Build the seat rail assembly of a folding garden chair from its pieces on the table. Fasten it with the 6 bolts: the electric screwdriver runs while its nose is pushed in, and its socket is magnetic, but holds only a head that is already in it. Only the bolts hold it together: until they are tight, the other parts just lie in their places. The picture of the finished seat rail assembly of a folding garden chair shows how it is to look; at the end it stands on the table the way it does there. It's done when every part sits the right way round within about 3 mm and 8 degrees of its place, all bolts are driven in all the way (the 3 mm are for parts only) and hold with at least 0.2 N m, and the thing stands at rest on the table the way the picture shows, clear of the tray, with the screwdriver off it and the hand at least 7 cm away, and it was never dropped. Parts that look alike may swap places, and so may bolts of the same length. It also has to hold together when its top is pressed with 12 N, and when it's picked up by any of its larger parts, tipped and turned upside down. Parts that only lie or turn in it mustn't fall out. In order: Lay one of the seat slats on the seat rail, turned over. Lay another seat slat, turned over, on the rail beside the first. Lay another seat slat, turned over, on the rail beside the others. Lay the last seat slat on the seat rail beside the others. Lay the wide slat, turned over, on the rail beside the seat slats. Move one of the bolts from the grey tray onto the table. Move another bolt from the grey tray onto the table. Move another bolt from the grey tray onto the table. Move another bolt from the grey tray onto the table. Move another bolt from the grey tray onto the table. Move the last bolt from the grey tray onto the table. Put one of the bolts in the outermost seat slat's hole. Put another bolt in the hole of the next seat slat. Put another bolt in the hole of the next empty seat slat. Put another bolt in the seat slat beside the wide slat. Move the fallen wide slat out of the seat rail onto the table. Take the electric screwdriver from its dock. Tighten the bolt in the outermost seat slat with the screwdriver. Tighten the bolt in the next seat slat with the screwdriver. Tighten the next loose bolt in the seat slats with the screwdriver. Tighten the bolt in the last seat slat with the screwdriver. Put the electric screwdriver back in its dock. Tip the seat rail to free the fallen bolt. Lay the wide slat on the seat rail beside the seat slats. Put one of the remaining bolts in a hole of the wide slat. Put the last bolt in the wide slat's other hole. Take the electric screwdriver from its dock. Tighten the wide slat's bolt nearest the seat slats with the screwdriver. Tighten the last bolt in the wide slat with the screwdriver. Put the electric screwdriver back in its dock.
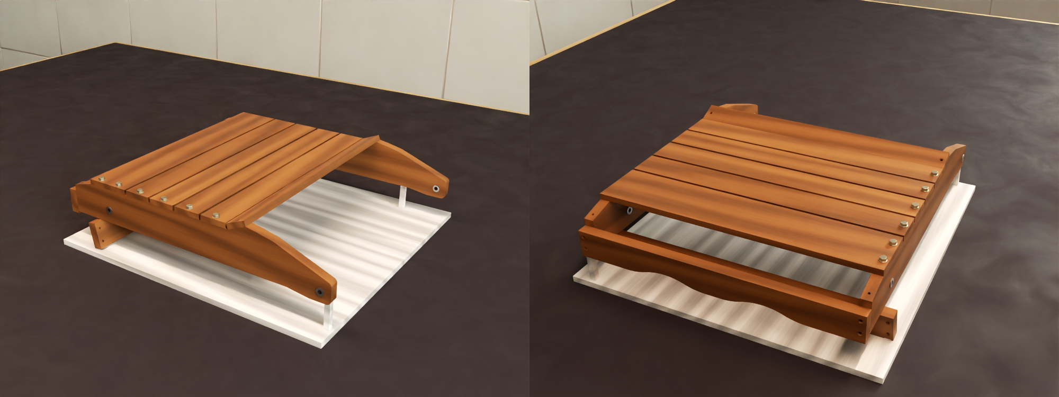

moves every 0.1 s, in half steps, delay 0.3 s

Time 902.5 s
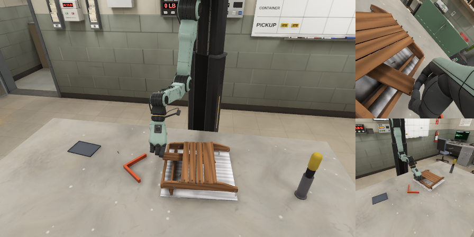C532 R477676451491599506504506400000t522549626i525565628m508554576r487552568e507630558

Rt500505498i500496498
Rt500505498i500496499
hold
hold
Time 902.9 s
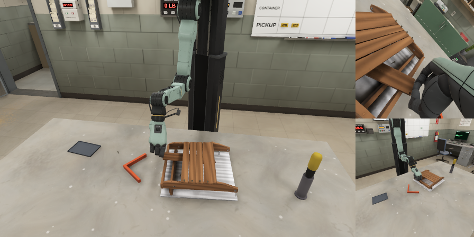C532 R477676451491599506504506400000t523550627i526563628m508554576r487552568e507630558

Rt501506497i501496498
Ri501495498
hold
hold
hold
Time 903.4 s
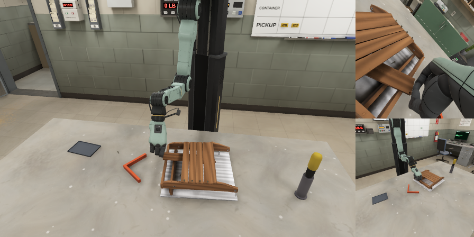C532 R477676451491599506504506400000t522550628i525563629m508554576r487552568e507630558

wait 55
R497496500t501508496i501494496
R490488503t502514492i502488493m500500501r500500501
R486472502t503517490i503486491r499500500
R493444499499498494500i503485491m500499500
R510424497499496489500m500500499r500500499
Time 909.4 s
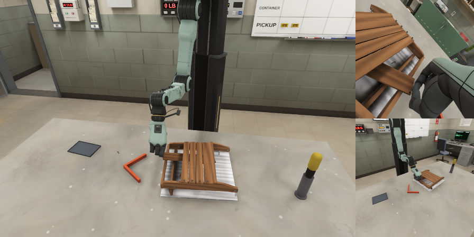C532 R477676451491599506504506400000t522551627i526561629m508554576r487552568e507630558

R537426496499492479500t503514492i502487492
R556436494501488470500t502508496i501493496m500500501r500499501
R556446494501488467500m500499503r500499503
R549456493500490472500i501493496m500499504r500499503
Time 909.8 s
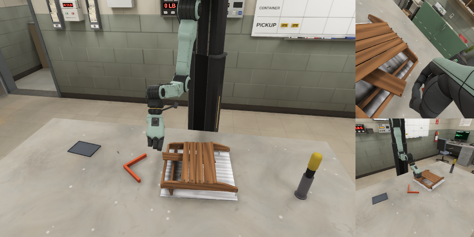C532 R476665451495600505506505400000t522552628i526561629m508554576r486552568e505629556

R538468494501494480500m500499503r500499503
R525482497501496486500m500500502
R511492499t502507496m500500502
Rr500500501
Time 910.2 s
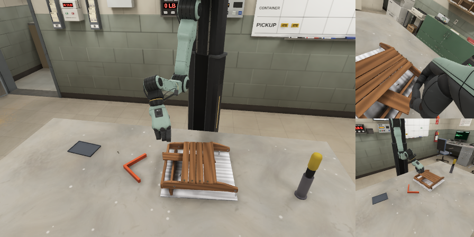C532 R487654450514599505514503401000t522552628i525561630m508553578r486551570e503627551

hold
Rt502508496
hold
Rt502507497i501495499
Rt502499506i498507511m500500501
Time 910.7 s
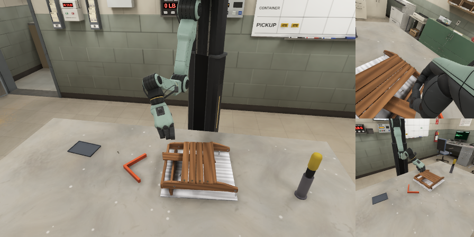C532 R492650450522597505517502401000t522552628i525561630m508553581r486550572e502627550

Rt500474520i495532521m500500503r500499502
Rt498451519i495550519m500500506r500499505
Rt497445510i497548506m499500507r500499506
Rt500465501r500500505
Rt500483498i500513498m500500502
Rt500492498i500507498
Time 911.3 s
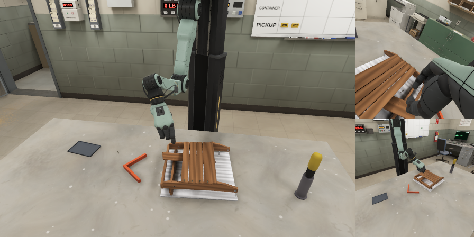C532 R492650450522597505517502401028t521526648i520593651m508552585r486549575e502627550

Rt499496499
Rt499504501i499497501
Rt500509501i500494500
Rt500512501i500492500
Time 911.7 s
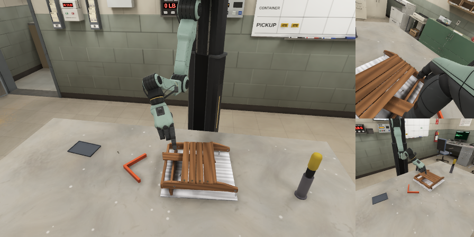C532 R492650450522597505517502401079t520489648i520623649m508552589r486549580e502627550

Rt500511500i500491500
Rt500510500i500491500
Rt500510500i500490500
Rt500510500i500489500
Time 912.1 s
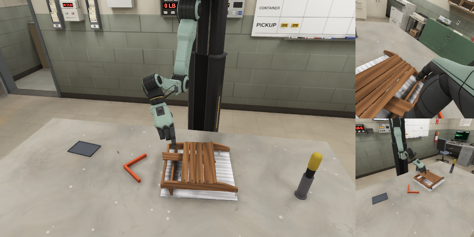C532 R492650450522597505517502401070t520495649i520616650m508553589r486549580e502627550

Rt500504500i500496500r500500499
Rt500515499i501485499m500500497r500500497
Rt502528496i503473496m500500496r500500496
Rt503536493i504466493m500500496
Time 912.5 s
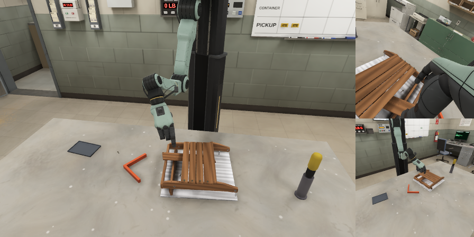C532 R492650450522597505517502401048t520510649i520602650m508552589r486549580e502627550

Rt499489501i498512501m500500503r500499503
Rm500500503
Ri497524503
Rm500500501
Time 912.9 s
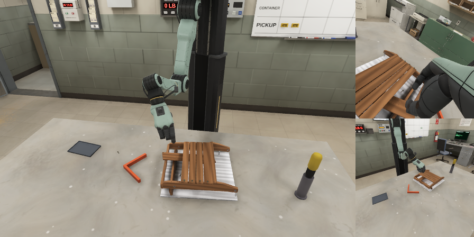C532 R492650450522597505517502401007t521538646i522574646m508553585r486549576e502627550

hold
hold
hold
hold
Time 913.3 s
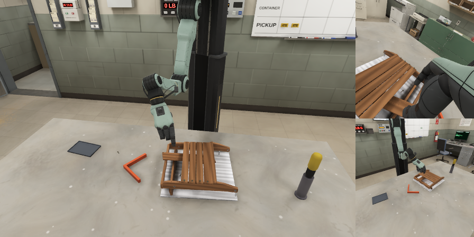C532 R492650450522597505517502401041t519515649i519597650m508552588r486548580e502627550

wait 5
R500510500
R500524500
R500538500
R500548500
R500554503
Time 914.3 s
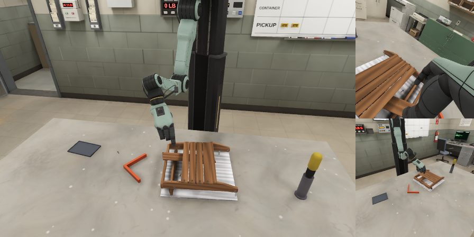C532 R492651450522597505517502401043t519514649i519598650m508552589r486548580e502627550

R500554503
R502544501
R500530500
R500516500
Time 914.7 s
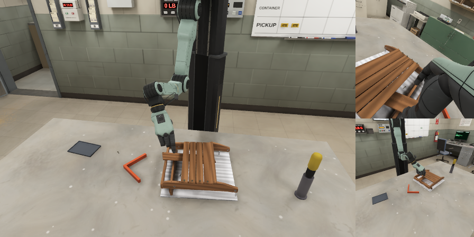C532 R492661450522597506517502401043t519514649i519598650m508552589r486548580e503628553

hold
R500500500
hold
hold
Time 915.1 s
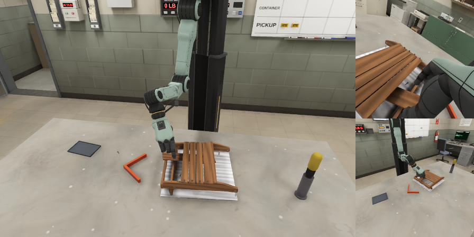C532 R492668450522597506517502401043t519514649i519598650m508552589r486548580e504628554

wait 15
R500502500
R502510501
R502522501
R503530500
R504534501
R502528501
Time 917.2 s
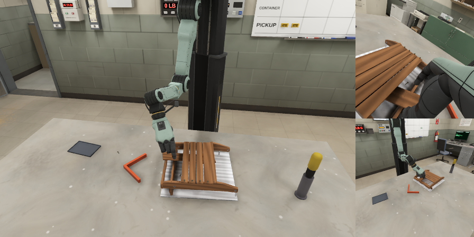C532 R492669450522597505517502401043t519514649i519598650m508552589r486548580e504629555

R500520500
R500514500
R500514500
R500508500
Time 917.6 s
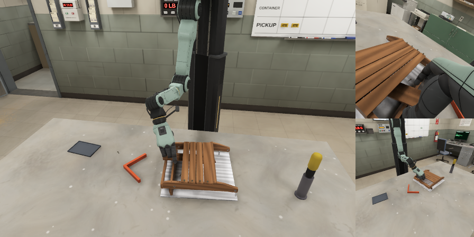C532 R493676450522597506517502401043t519514649i519598650m508552589r486548580e505629556

R500502500
hold
hold
hold
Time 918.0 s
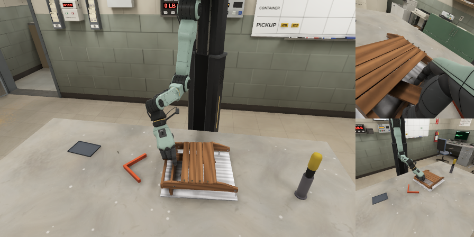C532 R493679450522597506517502401043t519514649i519598650m508552589r486548580e505629556

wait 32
Rt500505500i500497500
Rt500508500i500495500
Ri500495500
Rt500505500i500495500
Rt500504500i500495500
Rt500504500i500495500
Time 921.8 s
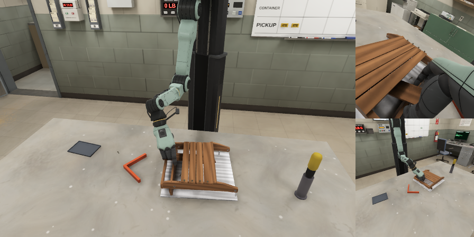C532 R493679450522597505517502401037t519518649i519596650m508552589r486548580e505629556

Rt500504500i500495500
Rt501505500i501495500
Rt501501500i500499500
Rt501505499i501495499m500500499r500501499
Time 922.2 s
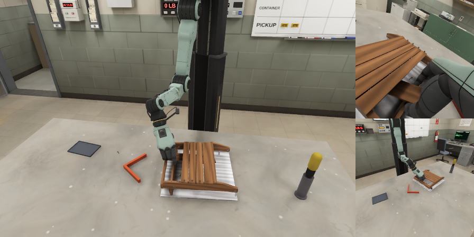C532 R493679450522597505517502401027t519524649i519589650m508552589r486548580e505629556

Rt500505499i500495499m500500496r500500497
Rr500500496
Rm500500496
Rt500503500i500498500m500500496r500501497
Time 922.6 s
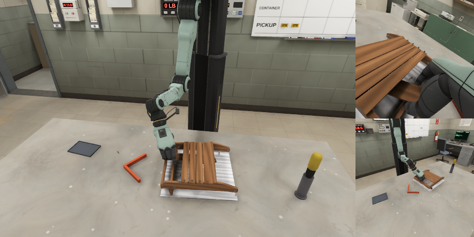C532 R493679450522597505517502401022t520528649i520585650m508553589r486548579e505629556

Ri500498500r500501497
R500498500t500503500i500498500
R498494499i500497500
R497488500t500503499
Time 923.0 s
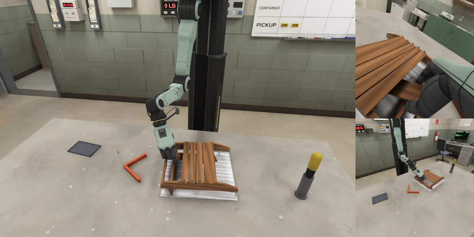C532 R493679450522597505516502401018t520531648i520582649m508553584r486548575e505629556

R496482499t500503499i500497499
R493480499
R490482500i500498500
R486486499t500502500r500501499
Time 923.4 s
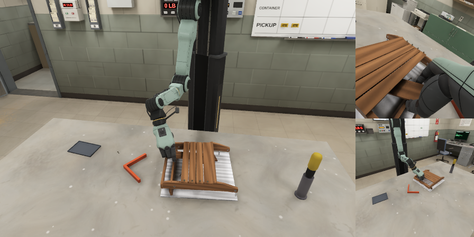C532 R493677450522597505517502401014t520533648i520580650m508553582r486549573e505629556

R478490495
R471494495i500498500
R467496497t500504499i500496499m500500499
R465498495
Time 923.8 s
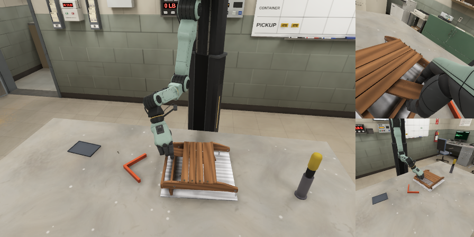C532 R490674449522597505517502401013t520534648i520579650m508553582r486550572e504629555

R463500496500502500500t500503500
R460500496i500498500
R461500494500504500500
R460502496
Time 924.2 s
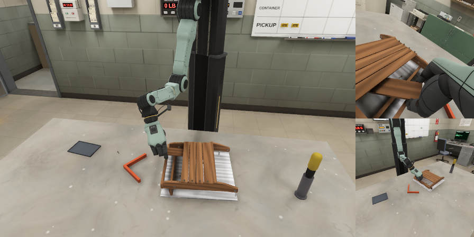C532 R482673448522597505516502401011t520535648i521577649m509553581r486550572e500627552

R461502497499504502500t500503500i500498500
R462500500499508502500t500503499
R462502506500512500500t500504499i500497499
R463504508500514500500
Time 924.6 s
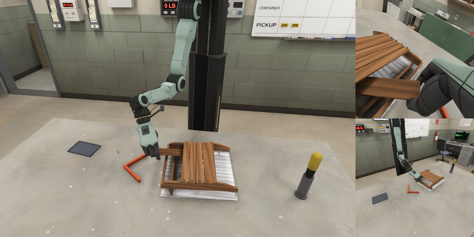C532 R473673447522597505514502401010t520536648i521576650m508553581r486550572e496625549

R461504510500516500500
R462504513499516502500
R463504517500518500500i500499500
R467506519500518500500
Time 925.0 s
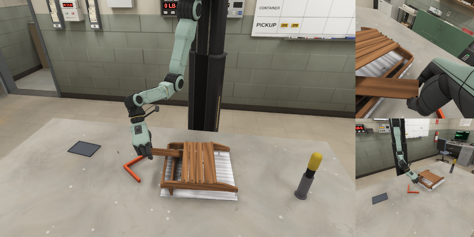C532 R466674448523597503506501400007t520538648i521574649m508553581r486550572e494625550

R505498497500496500500
hold
R511498493
hold
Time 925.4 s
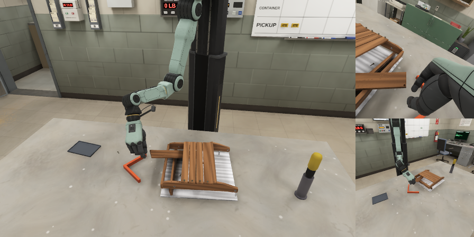C532 R458675452523597499493501400004t520540648i521573649m508553581r486550572e493626553

hold
hold
hold
hold
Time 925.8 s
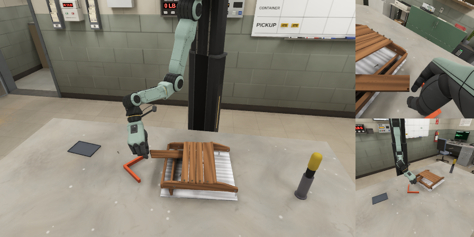C532 R461674450523597501498501400004t520540648i521573649m508553581r486550572e493625551

hold
hold
hold
hold
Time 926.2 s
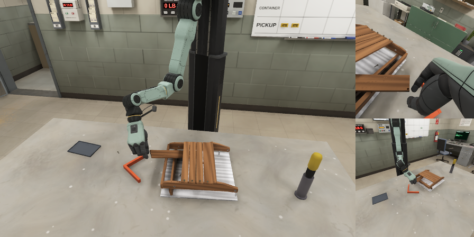C532 R461674450523597501498501400004t520540648i521573649m508553581r486550572e493625551

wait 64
R499500502
R489496507500502500500t500498501i500502501m500500502r500499502
R480490512501506496500t500495501i499505501m500500506r500499505
R483490512503518487500t500493501i499507501m499500507r500499506
R491492511505530478500t500494500m499500506r500499505
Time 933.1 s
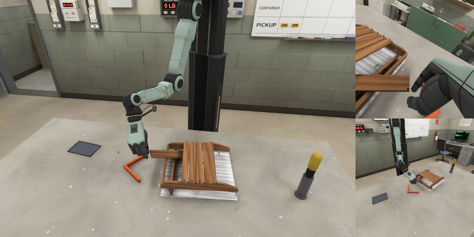C532 R461674450523597501498501400004t520540648i521573649m508553581r486550572e493625551

R497496513507536472500t500496500m500500503
R498496512508540471500
R500496510508540471500
R500496510507538472500
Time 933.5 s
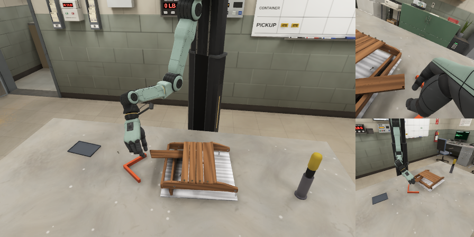C532 R458672453532595499485504401014t520533649i520580650m508553589r486549578e492626553

R500496513507538472500
R500496513507540472500
R500496513508540471500
R500498513508538471500
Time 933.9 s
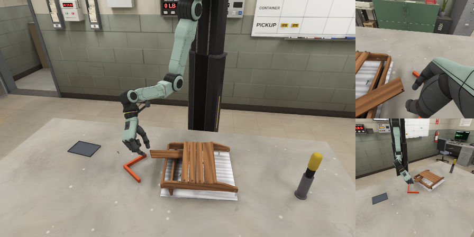C532 R459671455549587493461515409016t519532648i520580650m508552590r486548579e493627556

R501496511507538472500
R503498512507538472500
R503498512507538472500
R503496512508540471500
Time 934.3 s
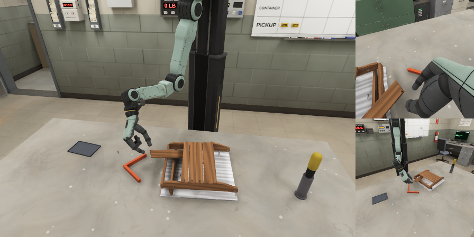C532 R460670457565573478438533429016t519532648i520580650m508552590r486548579e495628560

R504496514508540471500
R504496514507538472500
R504498514507538472500
R506498512507538469500
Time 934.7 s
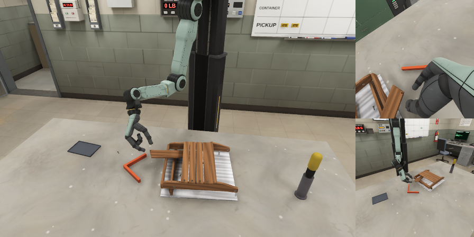C532 R461668459570560461429551452016t519532648i520580650m508552590r486548579e498630564

R506496512507538469500
R506496512507540472500
R506496512507538472500
R507496513508538471500
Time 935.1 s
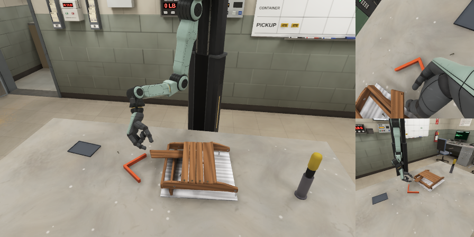C532 R461667461568549445430567474016t519532648i520580650m508552590r486548579e501632568

R507496511508538471500
R509498507507536472500
R518508499505528478500
R524516489503518487500
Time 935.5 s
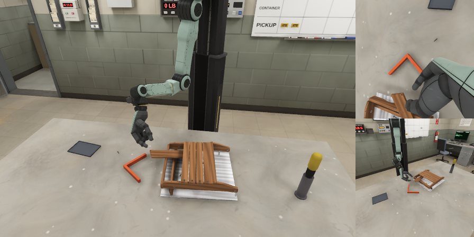C532 R463665463556537426445584500016t519532648i520580650m508552590r486548579e505633572

R524520486502510494500
R518516487
hold
R501502498
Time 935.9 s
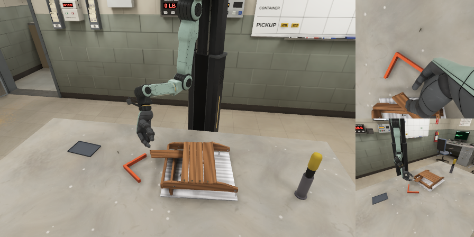C532 R466667463544532416461591514016t519532648i520580650m508552590r486548579e508633575

hold
hold
hold
hold
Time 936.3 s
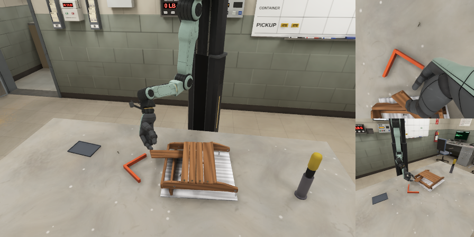C532 R468669461543532415462591515016t519532648i520580650m508552590r486548579e508633575

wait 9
R502502497
R505504491
R508506483
R512508479498500499500
R512508479
R511508480
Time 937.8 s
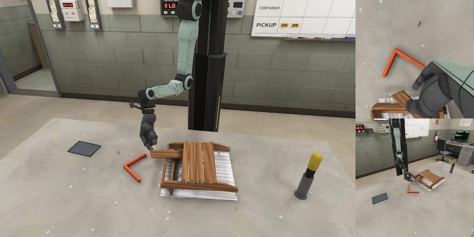C532 R469669460543532416462591515016t519532648i520580650m508552590r486548579e508633574

R512508479
R512508479499500502500
R509506482
R508504486
